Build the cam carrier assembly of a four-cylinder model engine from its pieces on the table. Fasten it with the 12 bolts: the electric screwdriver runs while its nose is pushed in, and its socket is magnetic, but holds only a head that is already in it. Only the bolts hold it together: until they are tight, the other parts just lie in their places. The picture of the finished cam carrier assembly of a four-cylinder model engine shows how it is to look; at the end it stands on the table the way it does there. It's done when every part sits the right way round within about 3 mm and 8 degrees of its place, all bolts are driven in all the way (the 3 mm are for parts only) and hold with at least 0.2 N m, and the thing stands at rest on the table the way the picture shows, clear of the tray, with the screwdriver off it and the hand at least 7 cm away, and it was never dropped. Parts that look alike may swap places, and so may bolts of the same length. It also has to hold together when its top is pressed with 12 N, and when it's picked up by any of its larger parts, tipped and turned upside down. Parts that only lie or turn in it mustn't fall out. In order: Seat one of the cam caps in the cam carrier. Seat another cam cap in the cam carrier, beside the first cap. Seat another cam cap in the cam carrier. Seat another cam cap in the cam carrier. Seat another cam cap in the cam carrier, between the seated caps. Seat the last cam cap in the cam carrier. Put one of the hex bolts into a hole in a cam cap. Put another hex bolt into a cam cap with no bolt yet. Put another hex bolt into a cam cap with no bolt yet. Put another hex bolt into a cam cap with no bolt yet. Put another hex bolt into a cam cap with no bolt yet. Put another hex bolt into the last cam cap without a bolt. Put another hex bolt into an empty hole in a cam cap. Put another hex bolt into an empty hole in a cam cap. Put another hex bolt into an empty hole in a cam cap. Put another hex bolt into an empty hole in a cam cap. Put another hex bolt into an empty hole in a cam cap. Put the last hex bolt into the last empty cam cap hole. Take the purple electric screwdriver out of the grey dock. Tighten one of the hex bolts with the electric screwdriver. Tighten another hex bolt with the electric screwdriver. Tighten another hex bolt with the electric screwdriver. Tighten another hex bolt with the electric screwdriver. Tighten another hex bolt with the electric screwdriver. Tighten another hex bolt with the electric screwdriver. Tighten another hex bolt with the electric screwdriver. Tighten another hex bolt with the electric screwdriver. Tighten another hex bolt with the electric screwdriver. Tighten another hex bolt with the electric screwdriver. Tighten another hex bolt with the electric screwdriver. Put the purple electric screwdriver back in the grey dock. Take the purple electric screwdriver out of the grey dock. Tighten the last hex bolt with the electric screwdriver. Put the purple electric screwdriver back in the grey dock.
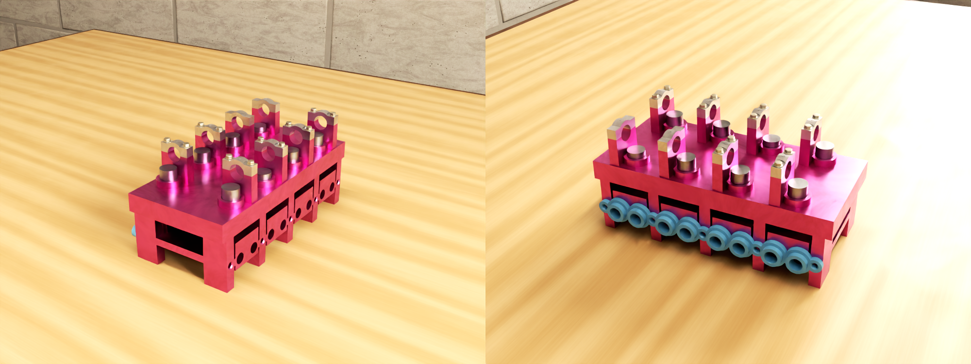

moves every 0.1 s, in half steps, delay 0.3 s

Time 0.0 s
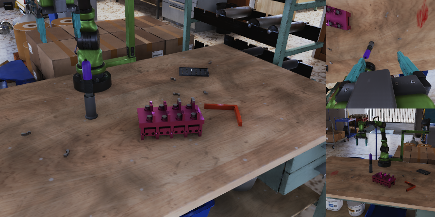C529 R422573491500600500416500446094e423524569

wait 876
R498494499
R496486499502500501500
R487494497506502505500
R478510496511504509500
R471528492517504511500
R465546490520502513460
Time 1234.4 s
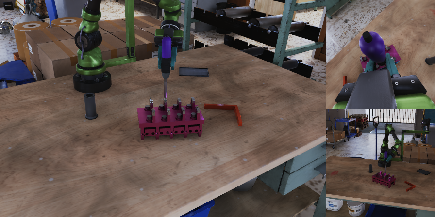C529 R504599499491569428401500513031e445527571

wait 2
R500498500
R500500500
R500502500
R500504500
R500506500
R500508500
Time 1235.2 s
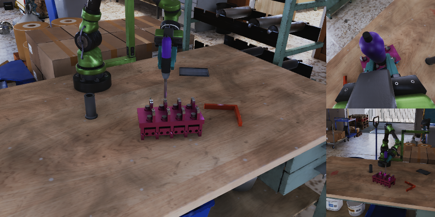C529 R504599499491569428401500513031e445527571

R500508500
R500508500
hold
hold
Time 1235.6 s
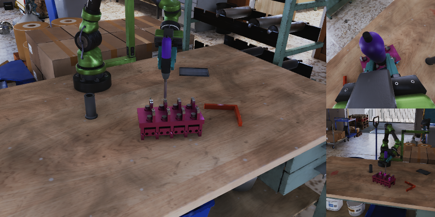C529 R504599500490569428401500513031e445527571

R500508500
hold
hold
hold
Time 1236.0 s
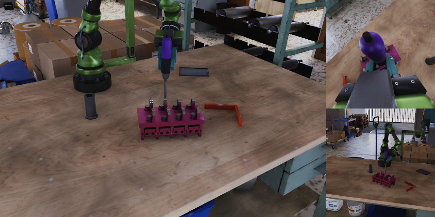C529 R504600500490569428401500513031e445527571

R500508500
hold
hold
hold
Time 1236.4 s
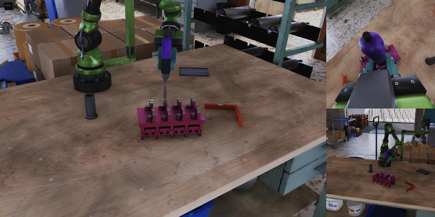C529 R504600500490569428401500513031e446527571

hold
hold
hold
hold
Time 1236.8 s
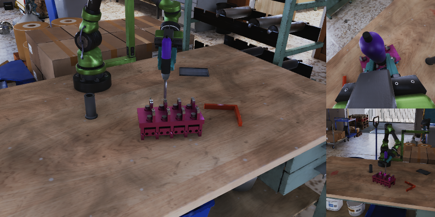C529 R504600500490569428401500513031e446527571

hold
R500508500
hold
hold
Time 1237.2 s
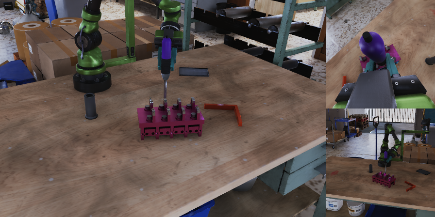C529 R504600500490569428401500513031e446527571

hold
hold
hold
hold
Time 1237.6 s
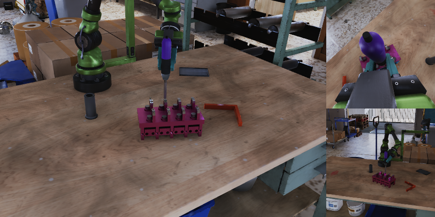C529 R504600500490569428401500513031e446527571

R498508499
hold
hold
hold
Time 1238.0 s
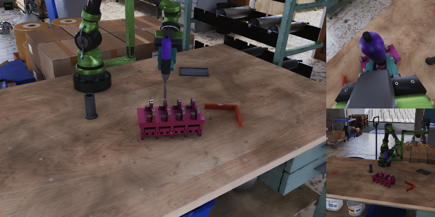C529 R504600500491569428401500513031e446527571

R500508500
hold
hold
hold
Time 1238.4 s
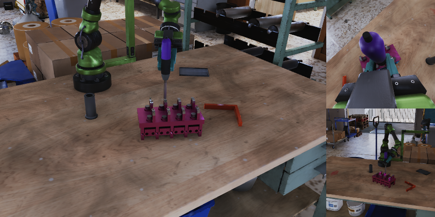C529 R503600500491569428401500513031e446527571

R501508498
hold
hold
hold
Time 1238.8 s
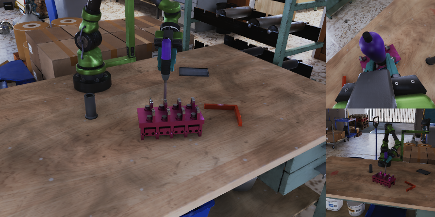C529 R504601500490569428401500513031e446527571

hold
R500508500
hold
hold
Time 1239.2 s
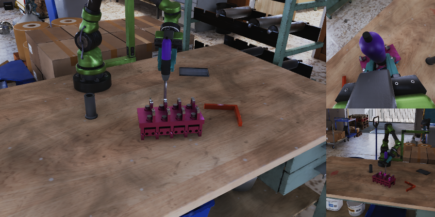C529 R504601500490569428401500513031e446528571

hold
hold
hold
hold
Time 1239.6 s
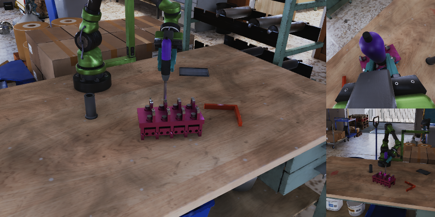C529 R504601500490569428401500513031e446528571

hold
R500508500
hold
hold
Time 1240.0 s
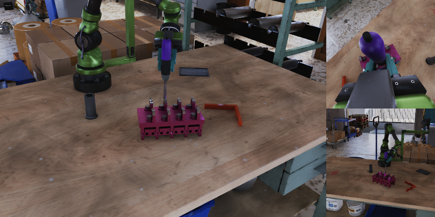C529 R504601500490569428401500513031e446528571

hold
R500508497
hold
hold
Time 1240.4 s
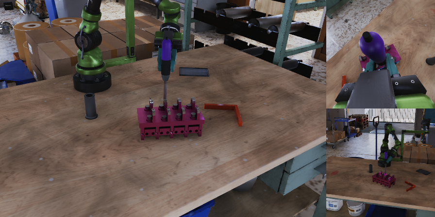C529 R504601500491569428401500513031e446527571

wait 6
R501498498
R501490498
R500480497
R495468496
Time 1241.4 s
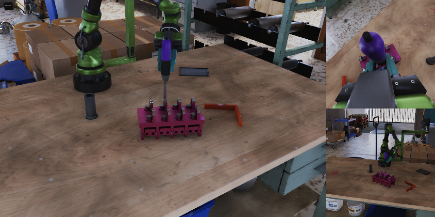C529 R504601500490569428401500513031e446527571

R483470489
R471476482
R463486479
R462494478
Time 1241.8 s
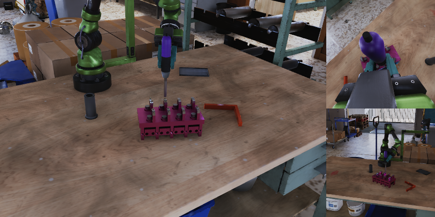C529 R503597499491569428401500513031e443527572

R469500481
R477502487
R485504490
R489506494
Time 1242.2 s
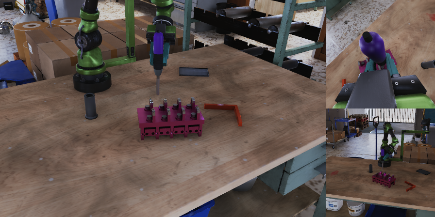C529 R495594494491569428401500513031e438525573

R494506498
R498504499
hold
hold
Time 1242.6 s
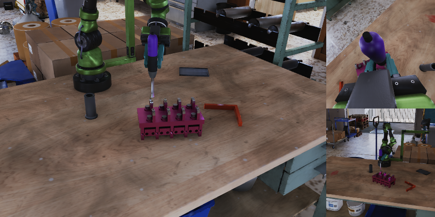C529 R492596492491569428401500513031e438525573

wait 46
R500500500
R500504503
R500506503
R500506503
hold
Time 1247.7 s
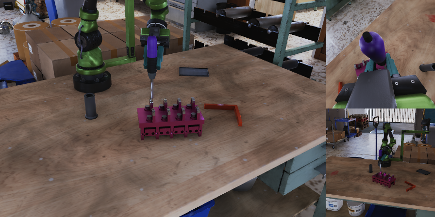C529 R492596492491569428401500513031e438525573

R500504500
hold
R500502500
hold
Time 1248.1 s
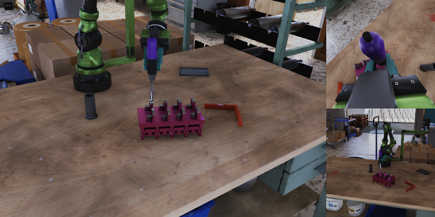C529 R492598493491569428401500513031e438525572

hold
R499500502
hold
R500500500
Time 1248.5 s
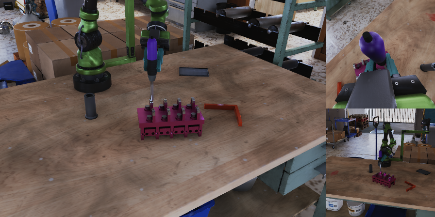C529 R492598492491569428401500513031e439525572

R500502500
hold
hold
R502498501
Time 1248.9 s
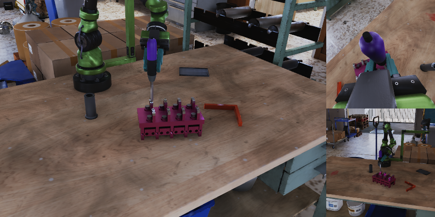C529 R492599493491569428401500513031e439525572

hold
hold
hold
hold
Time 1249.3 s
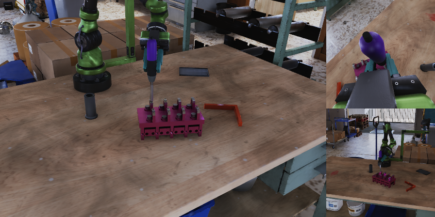C529 R492599493491569428401500513031e439525572

hold
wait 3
R498500499
hold
hold
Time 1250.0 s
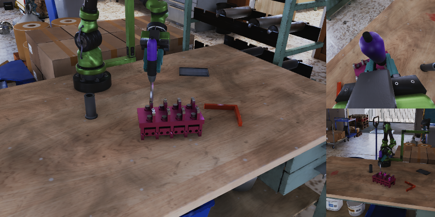C529 R492599493491569428401500513031e439525572

hold
hold
R502500501
hold
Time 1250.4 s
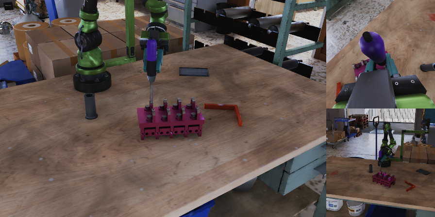C529 R492599492491569428401500513031e439525572

hold
hold
hold
hold
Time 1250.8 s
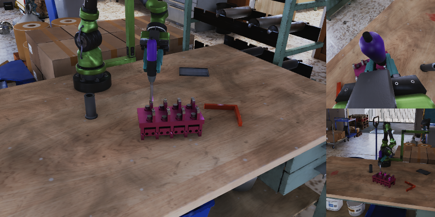C529 R492599492491569428401500513031e439526572

hold
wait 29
R499502502
hold
R499506502
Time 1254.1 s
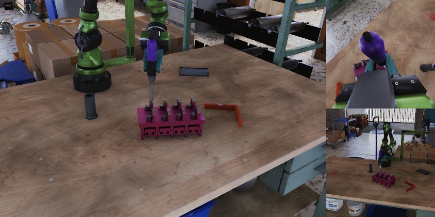C529 R492599492491569428401500513031e439526572

hold
R500508500
R500508500
hold
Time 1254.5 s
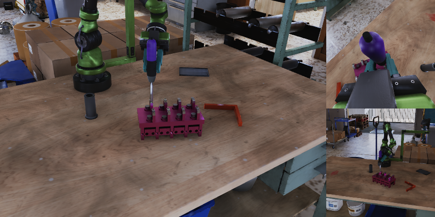C529 R492599493491568428401500513031e439525572

hold
R500508500
hold
hold
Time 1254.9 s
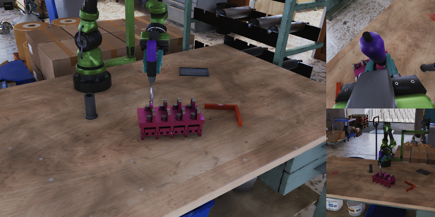C529 R492600493491568428401500513031e439526572

hold
hold
hold
hold
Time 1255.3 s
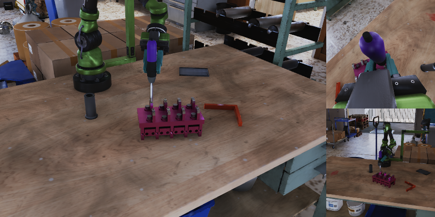C529 R492600493491568428401500513031e439526572

hold
R499508502
hold
hold
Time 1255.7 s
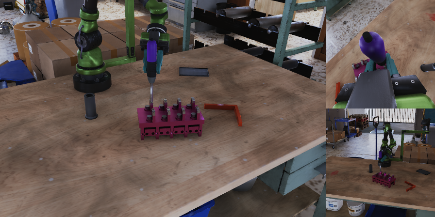C529 R492600493491568428401500513031e439526572

hold
hold
hold
R498508499
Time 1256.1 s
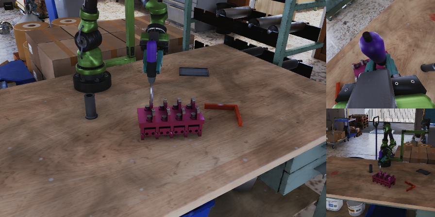C529 R492600493491568428401500513031e439526572

hold
hold
R500506500
hold
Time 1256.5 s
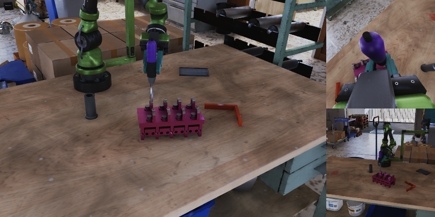C529 R492600493491569428401500513031e439526572

hold
hold
R500508500
hold
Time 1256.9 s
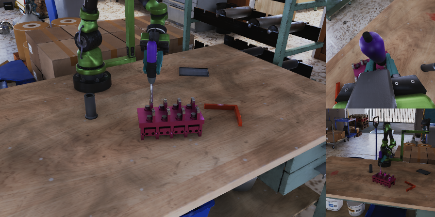C529 R492600493491569428401500513031e439526572

hold
hold
hold
hold
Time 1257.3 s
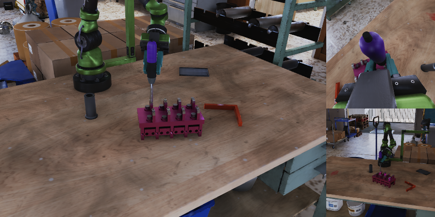C529 R492601493491568428401500513031e439526572

R499506502
hold
hold
R500508500
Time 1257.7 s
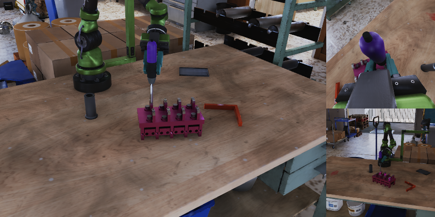C529 R492601493491568428401500513031e439526572

hold
hold
hold
hold
